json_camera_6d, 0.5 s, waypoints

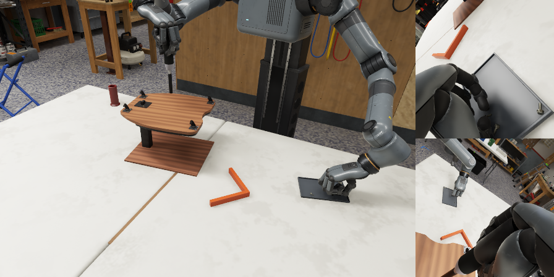R -124 -272 897, 4 87 49, 79 27 -55, 15, tips 8 31 122, 25 66 124, 6 59 123, -14 43 57. L 399 177 926, -6 88 46, 98 15 -16, 0, tips 18 -34 107, 25 -58 108, 6 -44 75, -13 -40 67. Base. Camera 1406, 2 -84 -54
{"right": {"position": [-0.124, -0.272, 0.897], "rotation": [0.615, -0.405, 0.676, 0.788, 0.273, -0.552], "gripper": 0.015, "thumb": [0.008, 0.031, 0.122], "index": [0.025, 0.066, 0.124], "middle": [0.006, 0.059, 0.123], "ring": [-0.014, 0.043, 0.057]}, "left": {"position": [0.399, 0.177, 0.926], "rotation": [0.205, -0.445, 0.872, 0.977, 0.146, -0.155], "gripper": 0.000, "thumb": [0.018, -0.034, 0.107], "index": [0.025, -0.058, 0.108], "middle": [0.006, -0.044, 0.075], "ring": [-0.013, -0.040, 0.067]}, "base": [0.000, 0.000, 0.000]}

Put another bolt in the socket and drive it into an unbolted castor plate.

{"right": {"position": [-0.009, -0.263, 0.872], "rotation": [0.406, -0.477, 0.780, 0.912, 0.158, -0.379], "gripper": 0.000, "thumb": [0.018, 0.064, 0.108], "index": [0.024, 0.049, 0.118], "middle": [0.006, 0.047, 0.116], "ring": [-0.013, 0.042, 0.057]}, "left": {"position": [0.398, 0.177, 0.927], "rotation": [0.205, -0.444, 0.872, 0.977, 0.146, -0.155], "gripper": 0.000, "thumb": [0.018, -0.034, 0.107], "index": [0.025, -0.058, 0.108], "middle": [0.006, -0.044, 0.075], "ring": [-0.013, -0.040, 0.067]}, "base": [0.000, 0.000, 0.000]}
